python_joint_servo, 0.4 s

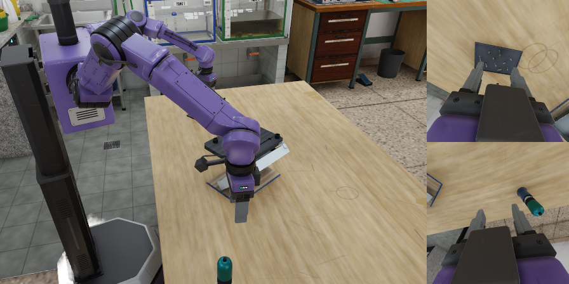R joints 168 43 -49 84 -2 -66 -13, 316 -682 235, 0 1 -100, -31 -95 -1, 58. L joints 101 19 48 64 -40 -74 77, 617 181 108, 0 0 -100, 40 -92 0, 60. Torso joints 767. Base. Camera 7 -1210 827, 35 76 -55, 90 -43 -1
right.servo_j([2.935, 0.748, -0.858, 1.473, -0.033, -1.145, -0.223])
right.gripper.move(0.058)
left.servo_j([1.771, 0.340, 0.833, 1.112, -0.696, -1.283, 1.335])
left.gripper.move(0.060)
torso.move(0.767)
base.move(0.000, 0.000, 0.000)

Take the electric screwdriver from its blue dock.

right.servo_j([2.810, 0.777, -1.121, 1.276, 0.342, -1.213, -0.325])
left.servo_j([1.769, 0.340, 0.833, 1.110, -0.697, -1.283, 1.334])
